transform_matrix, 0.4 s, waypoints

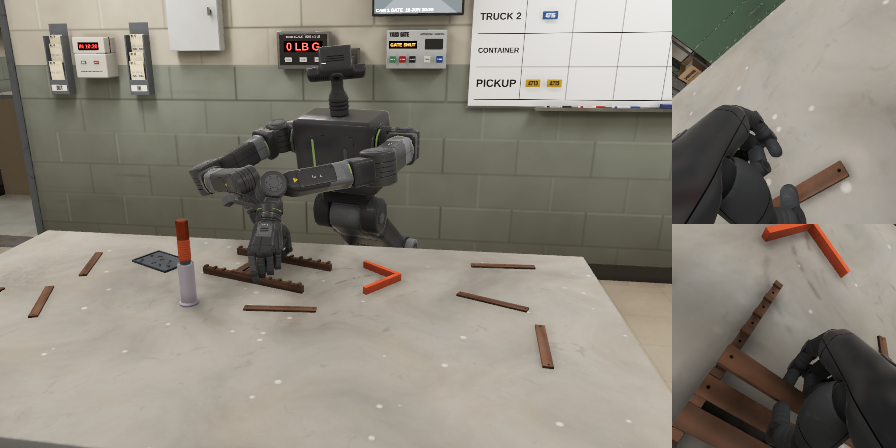R 514 9 43, -3 -19 -98, 0 98 -19, 7, tips 17 31 106, 18 62 108, 7 45 63, -10 43 56, -22 42 51. L 731 109 75, 0 -1 -100, -93 -37 1, 17, tips 17 -24 107, 17 -70 108, 6 -43 74, -10 -40 66, -22 -39 59. Base. Camera 1776 809 618, -86 -41 -31, -43 90 -1
right matrix: -1.000 0.001 -0.032 0.514 0.007 0.982 -0.189 0.009 0.031 -0.190 -0.981 0.043; gripper: 0.007; thumb: 0.017 0.031 0.106; index: 0.018 0.062 0.108; middle: 0.007 0.045 0.063; ring: -0.010 0.043 0.056; little: -0.022 0.042 0.051
left matrix: 0.368 -0.930 -0.004 0.731 -0.930 -0.368 -0.007 0.109 0.005 0.006 -1.000 0.075; gripper: 0.017; thumb: 0.017 -0.024 0.107; index: 0.017 -0.070 0.108; middle: 0.006 -0.043 0.074; ring: -0.010 -0.040 0.066; little: -0.022 -0.039 0.059
base: 0.000 0.000 0.000

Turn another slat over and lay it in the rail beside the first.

right matrix: -1.000 0.019 0.003 0.515 0.018 0.979 -0.203 0.010 -0.007 -0.203 -0.979 0.034; gripper: 0.000; thumb: 0.017 0.034 0.104; index: 0.019 0.054 0.105; ring: -0.010 0.044 0.055; little: -0.021 0.042 0.051
left gripper: 0.018; middle: 0.006 -0.043 0.073; little: -0.021 -0.039 0.058
